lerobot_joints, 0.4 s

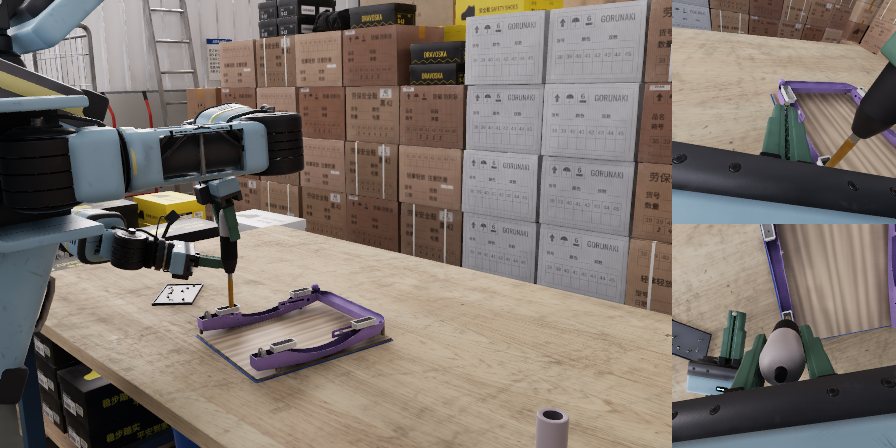R joints 114 12 -91 95 80 -89 92, 494 4 213, 20 -3 -98, -15 -99 -1, 35. L joints 74 43 -90 115 -30 -45 -87, 530 75 125, 84 -49 -23, -50 -87 0, 2. Torso joints 439. Base. Camera -234 -1089 514, 67 71 -22, 72 -69 -2
{"right_j1.pos": 114.2, "right_j2.pos": 12.0, "right_j3.pos": -91.1, "right_j4.pos": 95.2, "right_j5.pos": 79.5, "right_j6.pos": -89.4, "right_j7.pos": 91.9, "right_grip.pos": 32, "left_j1.pos": 73.9, "left_j2.pos": 43.4, "left_j3.pos": -89.8, "left_j4.pos": 115.5, "left_j5.pos": -29.9, "left_j6.pos": -44.9, "left_j7.pos": -87.4, "left_grip.pos": 1, "t1.pos": 439.1, "forward.pos": 0.0, "left.pos": 0.0, "turn_left.pos": 0.0}

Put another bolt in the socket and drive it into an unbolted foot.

{"right_j1.pos": 118.5, "right_j2.pos": 9.3, "right_j3.pos": -87.7, "right_j4.pos": 89.7, "right_j5.pos": 83.6, "right_j6.pos": -91.2, "right_j7.pos": 79.5, "right_grip.pos": 0, "left_j1.pos": 73.7, "left_j2.pos": 43.4, "left_j3.pos": -89.8, "left_j4.pos": 115.3, "left_j5.pos": -30.2, "left_j6.pos": -44.8, "left_j7.pos": -87.2, "left_grip.pos": 0, "t1.pos": 440.0, "forward.pos": -0.1, "left.pos": 0.0, "turn_left.pos": 0.0}
